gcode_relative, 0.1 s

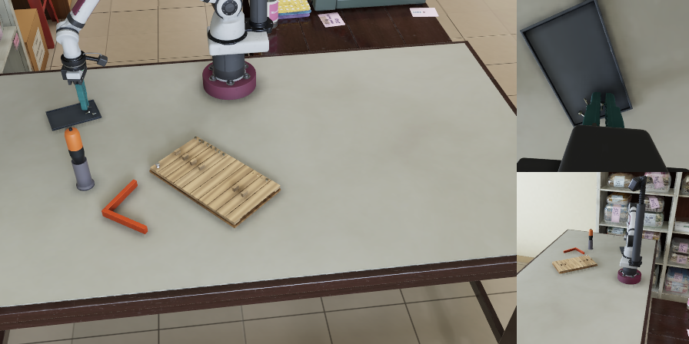R 78 -448 20, 0 0 -100, -99 13 0, 6. Camera 1654 -99 1130, -73 8 -67, 12 99 -1

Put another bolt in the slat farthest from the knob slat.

G91 G1 X0.1 Y0.0 Z3.6 A0.0 B0.0 C-6.4 S0.0
